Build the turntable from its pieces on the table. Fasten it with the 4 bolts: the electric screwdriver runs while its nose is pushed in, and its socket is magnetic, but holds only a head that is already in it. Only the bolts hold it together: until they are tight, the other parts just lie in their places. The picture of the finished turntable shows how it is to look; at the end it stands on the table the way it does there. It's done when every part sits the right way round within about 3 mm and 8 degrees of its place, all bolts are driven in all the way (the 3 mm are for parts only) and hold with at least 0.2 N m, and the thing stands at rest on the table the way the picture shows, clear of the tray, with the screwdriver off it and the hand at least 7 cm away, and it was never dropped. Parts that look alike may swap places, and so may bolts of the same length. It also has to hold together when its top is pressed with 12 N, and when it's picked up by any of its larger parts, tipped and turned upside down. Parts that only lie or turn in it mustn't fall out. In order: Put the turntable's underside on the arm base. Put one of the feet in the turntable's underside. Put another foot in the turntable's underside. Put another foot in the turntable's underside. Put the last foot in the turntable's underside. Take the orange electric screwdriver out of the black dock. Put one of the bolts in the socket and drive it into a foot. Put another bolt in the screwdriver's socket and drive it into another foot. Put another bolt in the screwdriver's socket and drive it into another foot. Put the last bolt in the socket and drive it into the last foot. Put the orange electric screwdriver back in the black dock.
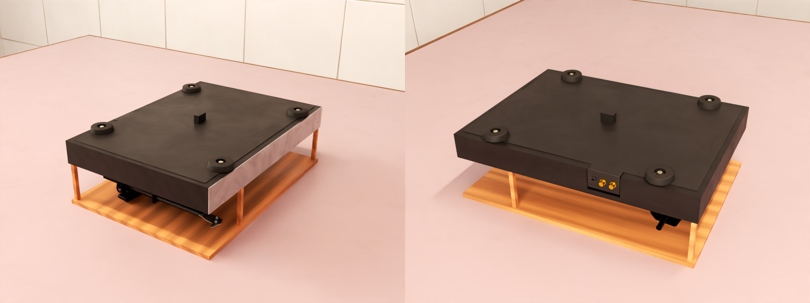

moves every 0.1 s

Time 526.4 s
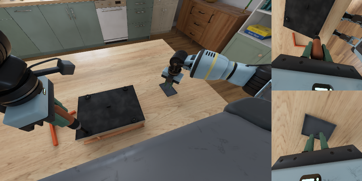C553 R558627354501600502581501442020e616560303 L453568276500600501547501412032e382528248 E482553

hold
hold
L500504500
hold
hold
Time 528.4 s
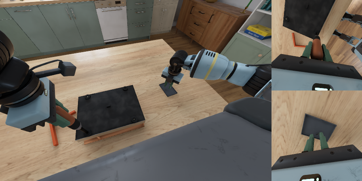C553 R558627354501600502581501442020e616560303 L453568276500600501547501412032e382528248 E482553

L500504500
L500504500
hold
hold
L500504500
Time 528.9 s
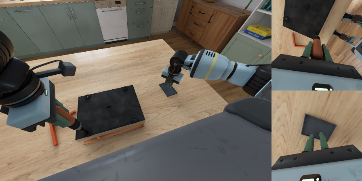C553 R558627354501600502581501442020e616560303 L453569276500600501547501412032e382529248 E482553

hold
hold
hold
hold
hold
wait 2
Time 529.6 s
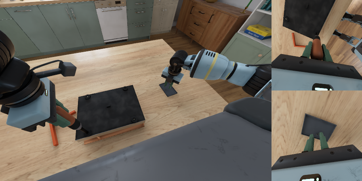C553 R558627354501600502581501442020e616560303 L453569276500600501547501412032e382529248 E482553

Le515571520
hold
L499506500
hold
hold
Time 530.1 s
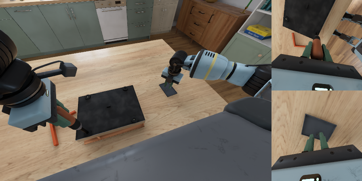C553 R558627354501600502581501442020e616560303 L453569276500600501547501412032e386546253 E482553

hold
L500504500
hold
hold
hold
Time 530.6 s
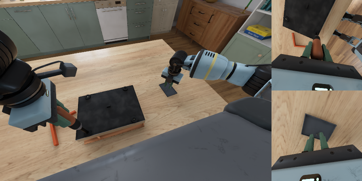C553 R558627354501600502581501442020e616560303 L453569276500600501547501412032e386546254 E482553

L500500500e498496499
L500495500e497489499
L500490500e497482498
L501484501500500499500e496476496
L505474507502500494500e494471492
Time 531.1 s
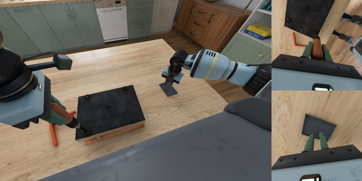C553 R558626354501600502581501442020e616560303 L453563277502600501547500412032e385539252 E482553

L510468513504500487500e492473488
L515466520507500479500
L517467525509500475500e491503489
L515473522508500478500
L511480516506500483500
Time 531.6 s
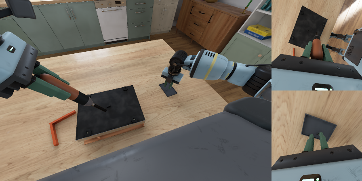C553 R558627354501600502581501442020e616560303 L461548287538592513545494411032e381534247 E482553

L506489508503500491500
hold
hold
L500499500
L500499500500500499500
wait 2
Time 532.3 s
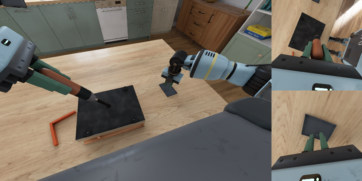C553 R558627354501600502581501442020e616560303 L462546289543589514545493411032e381536247 E482553

hold
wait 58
R500504500
R500509499
R500511499
R501511499
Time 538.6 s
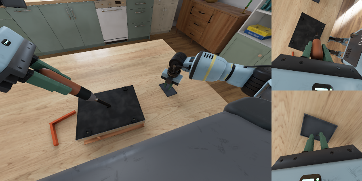C553 R558630354501600502581501442020e616561303 L462546289543589514545493411032e381536247 E482553

R501508499
R500504499
hold
R500501500
R500501500
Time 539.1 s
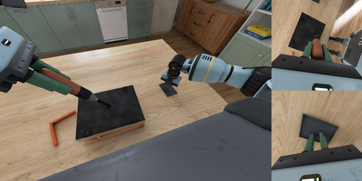C553 R558633354501600502581501442020e616562303 L462546289543589514545493411032e381536247 E482553

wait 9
R499501500
R499502499
hold
R500502499
R500503500
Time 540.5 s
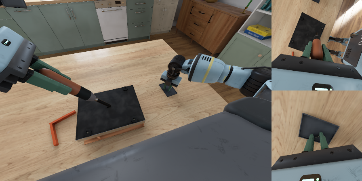C553 R558633353501600502581501442020e615562303 L462546289543589514545493411032e381536247 E482553

R500503500
R500503500
R500503500
R500500500
hold
hold
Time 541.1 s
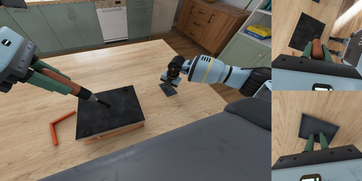C553 R558634353501600502581501442020e615563303 L462546289543589514545493411032e381536247 E482553

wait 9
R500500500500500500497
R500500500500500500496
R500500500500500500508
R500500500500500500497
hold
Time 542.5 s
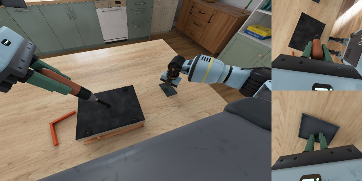C553 R558634353501600502581501442014e615563303 L462546289543589514545493411032e381536247 E482553

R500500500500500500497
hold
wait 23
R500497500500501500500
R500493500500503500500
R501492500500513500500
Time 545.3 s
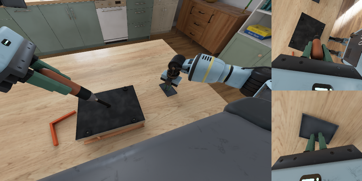C553 R558632353501600502579501438014e615562303 L462546289543589514545493411032e381536247 E482553

R503495500500526500500
R504498500500537500496
R504500500500543500508
R504500500500546500500
R504500500500547500500
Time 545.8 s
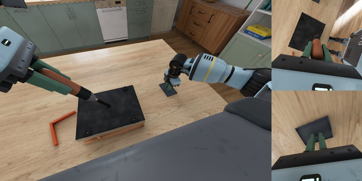C553 R560631353502600501516501401014e616563302 L462546289543589514545493411032e381536247 E482553

R504500500500546500500
R505500500500545500500
R504502500500538500500
R502506500500527500500
R501507500500516500500
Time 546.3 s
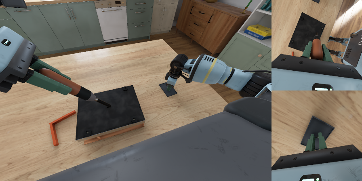C553 R562633353502600499451500413014e616565301 L462546289543589514545493411032e381536247 E482553

R500505500
hold
R500501500
R500501500
hold
hold
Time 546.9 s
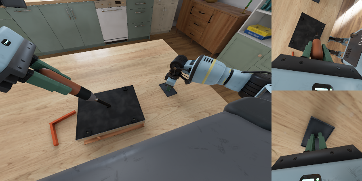C553 R562634353502600499449501414014e616566301 L462546289543589514545493411032e381536247 E482553

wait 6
R500500500500500500515
R500500500500500500506
hold
R500500500500500500497
hold
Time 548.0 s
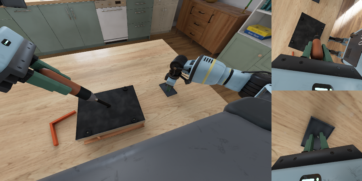C553 R562634354502600499449501414025e616566301 L462546289543589514545493411032e381536247 E482553

R500500500500500500497
hold
R500500500500500500497
hold
hold
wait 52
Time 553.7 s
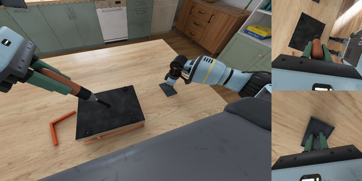C553 R562634353502600499449501414020e616566301 L462546289543589514545493411032e381536247 E482553

R500498500
R500494500
R500489500500496500497
R501486500500486500500
R501487501500475500497e503490502
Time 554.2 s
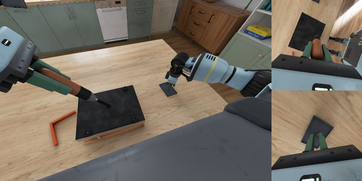C553 R562629354502600500462501408014e617564301 L462546289543589514545493411032e381536247 E482553

R500491502500465500500
R499493503500458500497
R499494503500455500500
R500495502500455500500
R500495502500455500500
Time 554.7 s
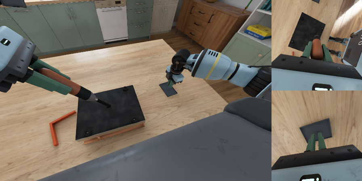C553 R562625355502600501539501408011e617561302 L462546289543589514545493411032e381536247 E482553

R500494502500455500500
R499494502500455500500
R499494503500455500500
R500495503500456500500
R500500502500463500500
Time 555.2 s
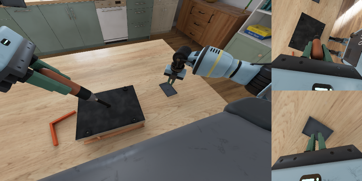C553 R561623356500600502594501466011e618559303 L462546289543589514545493411032e381536247 E482553

R500510501500477500500e498499501
R500515500500490500500
R500510500500497500500
hold
hold
hold
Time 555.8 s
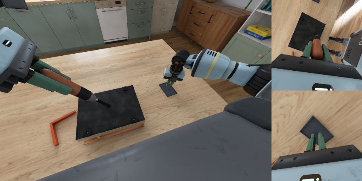C553 R561627356500600502598501480011e617560303 L462546289543589514545493411032e381536247 E482553

hold
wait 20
R500504500
R500509500
R500511500
R500511500
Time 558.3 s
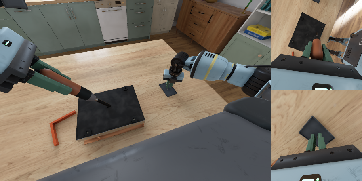C553 R561631356500600502598501480011e616561303 L462546289543589514545493411032e381536247 E482553

R500508500
R500504500
R500501500
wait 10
R500501500
hold
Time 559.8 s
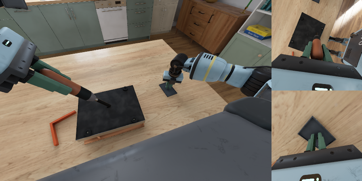C553 R561633356500600502598501480011e616562303 L462546289543589514545493411032e381536247 E482553

R500501499
R500501499
R500502499
R500503500
R499503500
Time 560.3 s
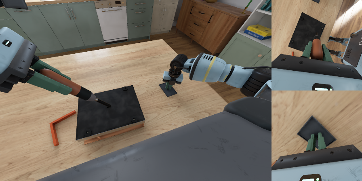C553 R561634356500600502598501480011e616562303 L462546289543589514545493411032e381536247 E482553

R499503500
R500503500
R500500500
hold
hold
hold
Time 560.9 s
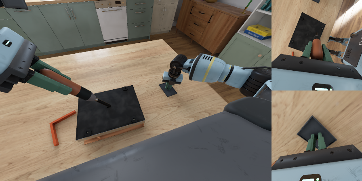C553 R561634356500600502598501480011e616562303 L462546289543589514545493411032e381536247 E482553

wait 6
R500500500500500500489
hold
hold
hold
hold
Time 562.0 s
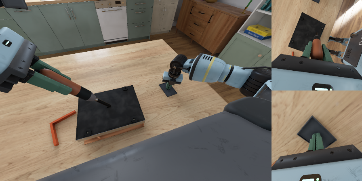C553 R561634356500600502598501480002e616562303 L462546289543589514545493411032e381536247 E482553

hold
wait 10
R501496500
R502489500
R498480497500502501500
R490473491498504503500
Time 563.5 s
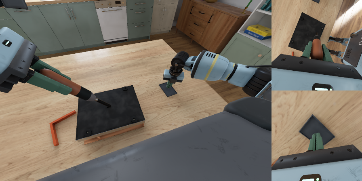C553 R560628355499600502598502478002e617561302 L462546289543589514545493411032e380536247 E482553

R479472483496508507500
R467475474495513510500
R461479469494516512500
R459481467493516513500
R460482468491516513500
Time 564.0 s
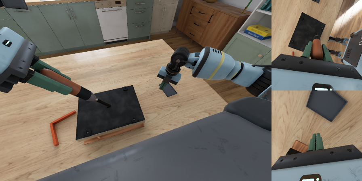C553 R542616341478597495587517453002e619560302 L462546289543589514545493411032e381536247 E482553

R460482468490516512500
R459481468490515512500
R459480468490515512500e497501502
R459479468489515512500
R460479468488514511500
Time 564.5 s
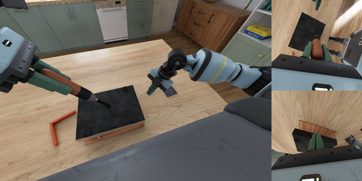C553 R520605324455588486565522427002e617561303 L462546289543589514545493411032e381536247 E482553

R460479468487514511500
R460479467487514511500
R461478466486513511500
R461478467485512511500
R462478468485512510500
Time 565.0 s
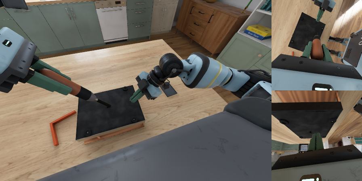C553 R498593306435573479542511410002e610566305 L462546289543589514545493411032e380536247 E482553

R463479470485511509500e483509506
R467486475488509508500
R474499483494505505500
R484506491498502502500
R493504497
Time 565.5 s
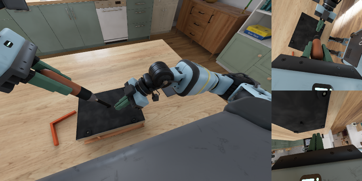C553 R485590296426563477531501405002e601572307 L462547289543589514545493411032e381536247 E482553

hold
R500500500500500500500
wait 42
L504502501
L509505502
L509505502
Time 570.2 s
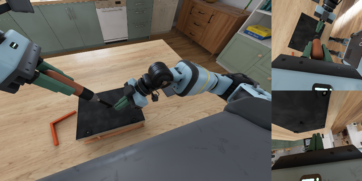C553 R485591296426563477531501405002e601572308 L464548289543589514545493411032e381537248 E482553

R501499500 L505502501
hold
L500500500
hold
hold
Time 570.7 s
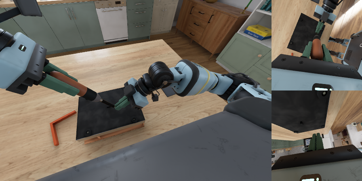C553 R485590296426563477531501405002e601572307 L465549290543589514545493411032e382537249 E482553

hold
hold
hold
hold
hold
hold
hold
hold
hold
hold
hold
hold
hold
hold
hold
hold
L501499500
L502499499
hold
hold
hold
L500499500
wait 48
L500500500
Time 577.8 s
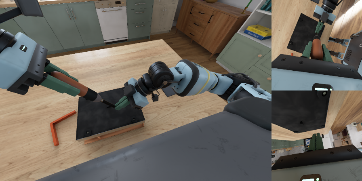C553 R485590296426563477531501405002e601572307 L465549290543589514545493411032e382537249 E482553

L501501500
L501501500
L501501500
L501502500
L502503501
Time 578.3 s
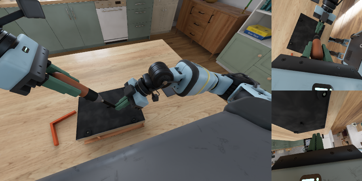C553 R485591296427564477531501405002e601572307 L466550290543589514545493411032e382537249 E482553

L502504501
R499498500 L502504500
L502504500
L502504500
hold
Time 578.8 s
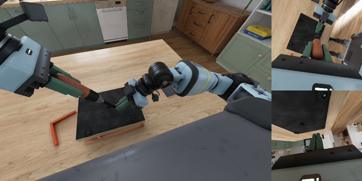C553 R485591296427564477531501405002e601572307 L466551290543589515545493411032e382538249 E482553

L502503500
L502503500
hold
L501502500
L501501500499499499500
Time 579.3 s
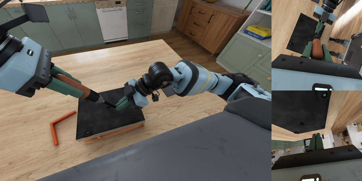C553 R485591296427564477531501405002e601572308 L466551290543589515545493411032e382538249 E482553

L500500500498496499500
L500500500496493499500
L500500500496492498500
L500500500496492498500
L500499500496492499500
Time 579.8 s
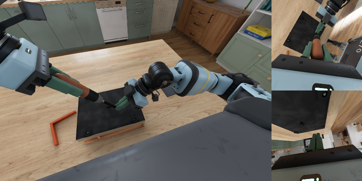C553 R485591296427564477531501405001e601572308 L466551290543589515556486418032e382537249 E482553

L500499500497494499500
L499499499
L499498499
hold
hold
hold
